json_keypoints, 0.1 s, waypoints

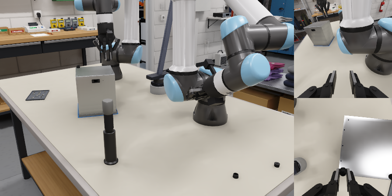R 301 -31 1008, 2 10 -99, 95 -32 -1, 15. L 280 521 947, -13 -83 -54, -96 24 -14, 31. Camera 964 1124 1275, -58 -74 -35, -79 62 0
{"right": {"points": [298.2, -42.7, 1127.6, 284.3, -25.2, 1008.4, 317.1, -36.3, 1008.0]}, "left": {"points": [295.5, 620.9, 1011.8, 255.6, 527.0, 943.7, 304.3, 514.9, 950.8]}}

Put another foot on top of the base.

{"right": {"points": [295.3, -43.3, 1122.8, 286.6, -38.1, 1002.8, 305.4, -45.0, 1002.8]}, "left": {"points": [280.0, 651.0, 1007.1, 240.1, 570.8, 923.3, 288.1, 555.9, 930.1]}}
